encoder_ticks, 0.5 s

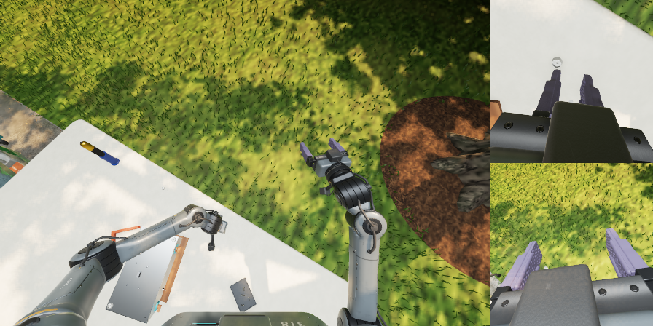R joints -15 7 9 129 -28 -45 22, 506 -248 1184, 89 15 -43, 17 -99 0, 94. L joints 18 30 -73 85 -46 -52 97, 260 128 803, 0 0 -100, -27 -96 0, 30. Torso joints 651. Base. Head 0 69. Camera 216 0 1758, 36 0 -93, 0 -100 0
1877,2129,2151,3511,1734,1537,2295,94,2257,2386,1222,3017,1526,1454,3148,30,651,0,0,2048,2049,2830

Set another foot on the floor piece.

1878,2130,2152,3511,1732,1537,2297,94,2257,2386,1224,3017,1526,1454,3150,30,651,17,19,2048,2048,2830
